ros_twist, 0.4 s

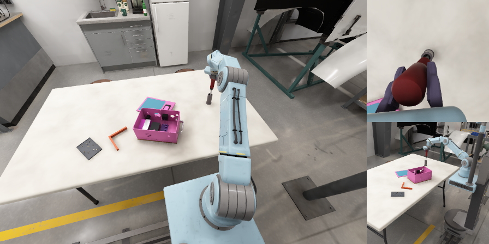R 777 -273 1002, 30 -33 -89, -73 -68 1, 34. Base. Camera 14 165 1561, 61 -16 -78, -25 -97 0

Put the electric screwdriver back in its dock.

twist: {linear: {x: 0.002, y: 0.000, z: -0.096}, angular: {x: 0.00, y: 0.00, z: 0.00}}
gripper: {position: 0.000}
cmd_vel: {linear: {x: 0.000, y: 0.000}, angular: {z: 0.000}}
